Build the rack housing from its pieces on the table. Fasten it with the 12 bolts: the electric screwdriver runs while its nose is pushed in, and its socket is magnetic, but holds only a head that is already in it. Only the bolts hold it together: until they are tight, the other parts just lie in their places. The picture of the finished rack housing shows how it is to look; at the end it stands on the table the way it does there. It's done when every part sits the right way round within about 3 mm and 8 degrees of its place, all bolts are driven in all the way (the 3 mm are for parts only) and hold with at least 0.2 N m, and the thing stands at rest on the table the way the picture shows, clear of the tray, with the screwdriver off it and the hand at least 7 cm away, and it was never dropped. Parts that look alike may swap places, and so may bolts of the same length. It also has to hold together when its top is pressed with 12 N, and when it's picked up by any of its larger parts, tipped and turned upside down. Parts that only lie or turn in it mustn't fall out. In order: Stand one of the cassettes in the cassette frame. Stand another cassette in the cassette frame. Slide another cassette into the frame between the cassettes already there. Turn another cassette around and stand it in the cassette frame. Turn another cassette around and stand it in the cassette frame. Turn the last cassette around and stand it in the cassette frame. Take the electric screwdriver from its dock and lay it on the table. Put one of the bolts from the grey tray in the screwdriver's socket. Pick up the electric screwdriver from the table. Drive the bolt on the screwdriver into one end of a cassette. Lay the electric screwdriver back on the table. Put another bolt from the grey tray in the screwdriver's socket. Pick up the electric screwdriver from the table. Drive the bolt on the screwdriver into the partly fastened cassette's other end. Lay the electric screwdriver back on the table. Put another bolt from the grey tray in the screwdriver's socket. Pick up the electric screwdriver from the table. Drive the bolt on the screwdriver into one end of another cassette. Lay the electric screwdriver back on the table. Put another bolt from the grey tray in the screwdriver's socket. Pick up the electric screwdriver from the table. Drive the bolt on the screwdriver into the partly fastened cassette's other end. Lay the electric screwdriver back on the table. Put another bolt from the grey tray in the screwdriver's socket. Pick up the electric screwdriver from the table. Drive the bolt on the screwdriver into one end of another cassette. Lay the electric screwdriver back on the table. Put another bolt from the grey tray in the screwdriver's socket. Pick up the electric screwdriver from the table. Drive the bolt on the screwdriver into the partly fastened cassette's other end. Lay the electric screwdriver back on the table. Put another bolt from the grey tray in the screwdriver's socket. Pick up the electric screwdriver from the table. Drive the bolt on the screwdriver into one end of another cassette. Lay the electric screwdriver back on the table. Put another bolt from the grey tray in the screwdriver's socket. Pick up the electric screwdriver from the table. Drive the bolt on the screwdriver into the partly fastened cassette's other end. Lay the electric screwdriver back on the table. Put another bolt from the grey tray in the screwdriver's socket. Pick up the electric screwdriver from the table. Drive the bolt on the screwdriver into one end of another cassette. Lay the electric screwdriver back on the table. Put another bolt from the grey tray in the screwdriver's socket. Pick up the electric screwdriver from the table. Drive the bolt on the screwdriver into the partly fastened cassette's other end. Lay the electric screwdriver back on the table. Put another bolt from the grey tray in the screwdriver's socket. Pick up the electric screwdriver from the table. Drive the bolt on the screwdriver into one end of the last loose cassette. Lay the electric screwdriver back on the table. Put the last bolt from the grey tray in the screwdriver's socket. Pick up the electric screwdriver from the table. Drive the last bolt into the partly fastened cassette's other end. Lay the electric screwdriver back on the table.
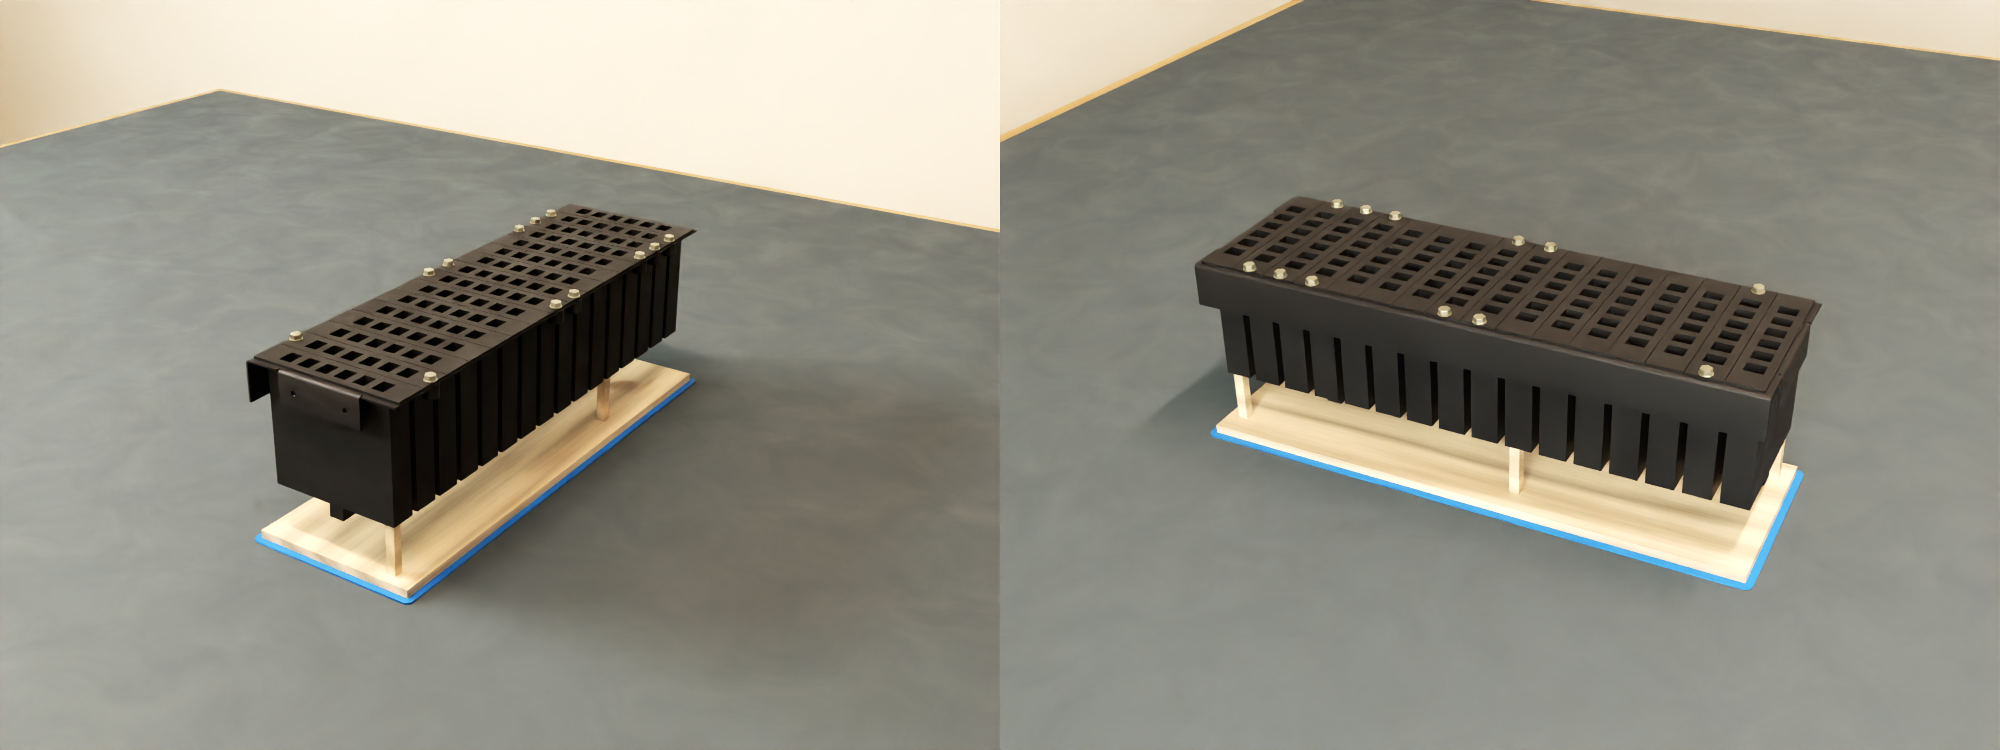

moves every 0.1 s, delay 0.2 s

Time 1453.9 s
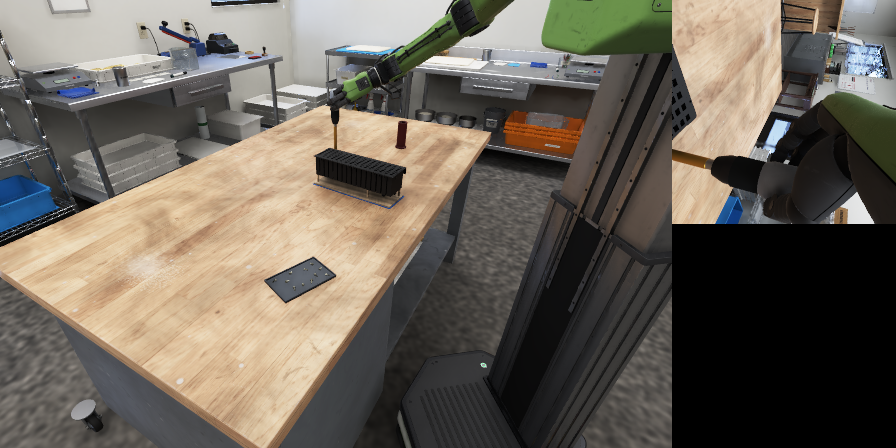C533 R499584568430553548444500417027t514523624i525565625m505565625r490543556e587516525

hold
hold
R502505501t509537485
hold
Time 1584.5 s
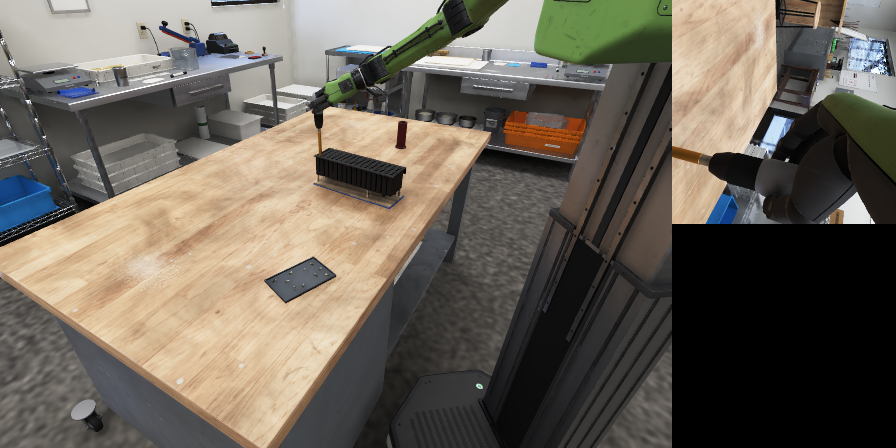C533 R485581550431551551441502419027t515524624i524567626m506566625r490543556e578514507

hold
hold
hold
hold
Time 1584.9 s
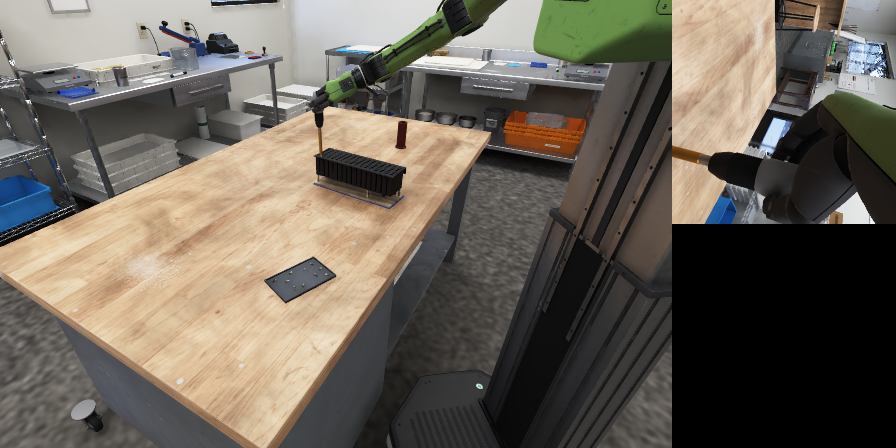C533 R486580550430550550442502418027t515524624i524567626m506566625r490543556e577513507

hold
hold
hold
Rt502520495
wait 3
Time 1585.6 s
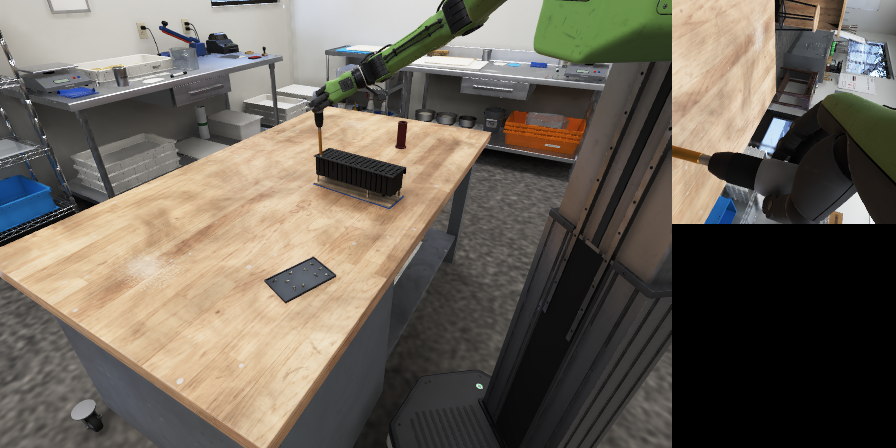C533 R486580550430550551442502418027t516524624i524567626m506566625r490543556e577513507

R499500500500501499500
R499501500
R500503500500501500500
R500502499
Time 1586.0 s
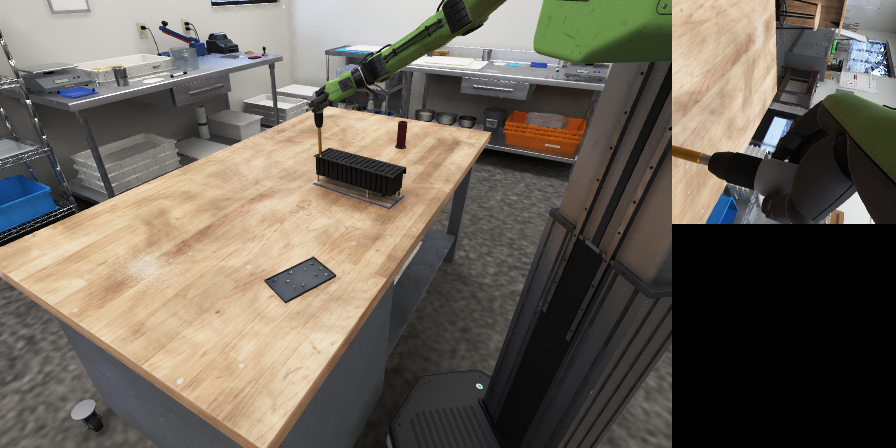C533 R485580550431551551442502419027t516524624i524567626m506566625r490543555e577513507

R500500499500501500500
hold
hold
hold
